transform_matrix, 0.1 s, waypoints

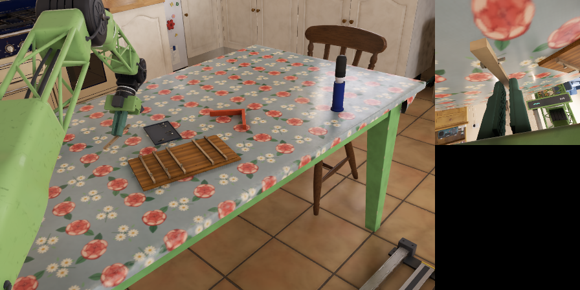R 925 102 49, -70 15 -70, -21 -98 1, 8. Base. Camera -150 -360 633, 86 10 -50, 8 -99 -7
matrix: 0.686 -0.210 -0.696 0.925 -0.151 -0.978 0.146 0.102 -0.711 0.005 -0.703 0.049; gripper: 0.008
base: 0.000 0.000 0.000

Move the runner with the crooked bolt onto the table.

matrix: 0.677 -0.261 -0.688 0.928 -0.184 -0.965 0.185 0.120 -0.712 0.001 -0.702 0.027; gripper: 0.004
